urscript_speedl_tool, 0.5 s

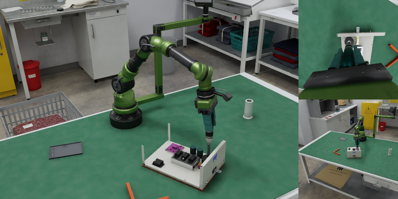R 209 705 1128, 14 99 -7, -45 0 -89, 32. Camera 905, -2 46 89, 100 4 0

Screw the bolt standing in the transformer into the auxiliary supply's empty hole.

speedl(in_tool([0.000, 0.000, 0.002, 0.00, 0.00, 0.00]), a=5)
rq_move(255)
